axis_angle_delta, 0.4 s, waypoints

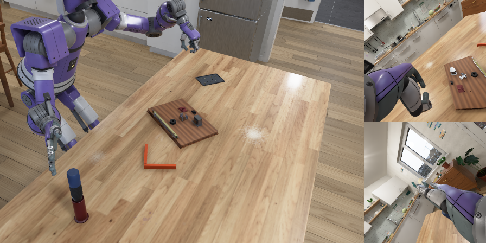R 495 -500 1057, 98 18 0, 18 -98 1, 49, tips 68 88 87, 34 146 94, 5 157 98, -23 148 93. L 513 288 1039, 0 0 -100, -98 18 0, 5, tips 18 -32 106, 18 -61 108, 6 -44 74, -10 -40 66. Base. Camera 1029 -1034 1717, -29 73 -62, 91 42 8

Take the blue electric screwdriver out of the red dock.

right position: -0.3 -7.1 -2.1; rotation: 0.02 0.02 -1.00 10.8; gripper: 4.8; thumb: 0.0 0.0 0.0; index: 0.0 0.0 0.0; middle: 0.0 0.0 0.0; ring: 0.0 0.0 0.0
left position: 0.0 0.0 0.0; gripper: 0.6; thumb: 0.0 0.0 0.0; index: 0.0 0.0 0.0; middle: 0.0 0.0 0.0; ring: 0.0 0.0 0.0
